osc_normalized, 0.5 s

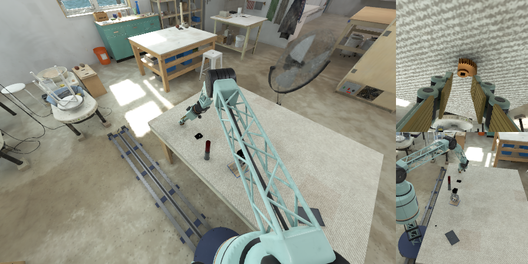R 949 577 55, 12 63 -77, -98 19 0, 35. Base. Head 12 50. Camera 55 226 1014, 63 13 -77, 21 -98 0

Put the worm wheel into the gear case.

[-0.001, 0.003, -0.011, 0.000, 0.000, 0.000, 0.61, 0.000, 0.000, 0.000, 0.000, 0.000]
